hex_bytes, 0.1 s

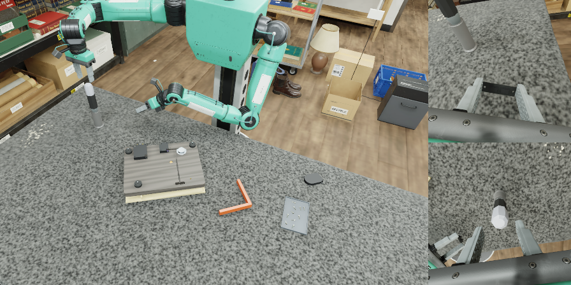R -506 717 1113, 0 100 0, -92 0 40, 50. L -292 905 1154, -78 60 18, 43 31 85, 52. Base. Camera 1751, 4 69 72, 100 -6 0

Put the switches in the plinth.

8008008008008008008B677079C79B7B67AD9AD943800800800
